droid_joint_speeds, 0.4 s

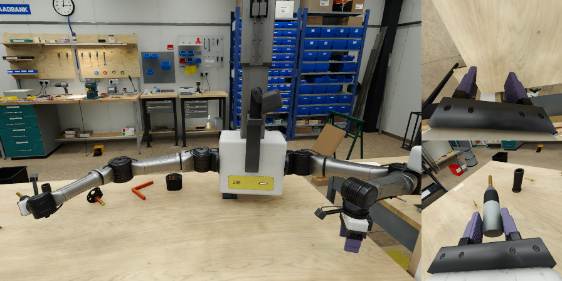R joints 84 75 -86 52 -161 99 95, 361 -883 150, -52 -79 -32, -84 55 0, 37. L joints 101 60 -89 117 -80 97 -43, 450 290 141, 0 0 -100, -99 17 0, 56. Torso joints 129. Base. Camera 1127 -73 689, -94 -10 -32, -11 99 -1

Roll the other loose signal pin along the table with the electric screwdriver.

[0.19, -0.09, -0.09, -0.15, -0.04, 0.12, -0.06, 1.00, 0.02, -0.01, 0.03, -0.01, 0.03, 0.04, 0.00, 0.41, -0.018, 0.000, 0.000, 0.000]
